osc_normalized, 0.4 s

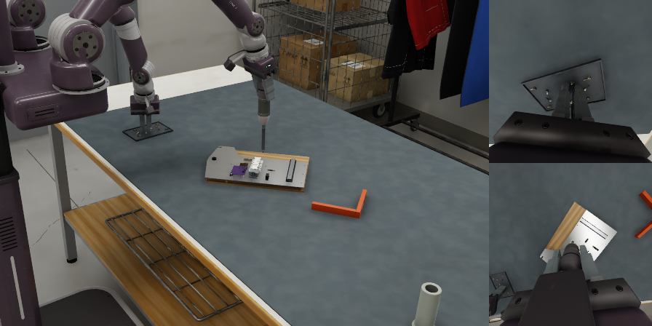R 611 -207 243, 29 0 -96, -3 -100 -1, 36. L 431 218 22, 10 20 -97, -89 46 1, 10. Base. Camera -435 -1485 845, 54 71 -45, 80 -60 2

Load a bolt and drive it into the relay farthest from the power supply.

[0.000, 0.000, 0.000, 0.000, 0.000, 0.000, 0.43, 0.005, 0.004, 0.014, -0.065, 0.036, 0.002, 0.56, 0.000, 0.000, 0.000]
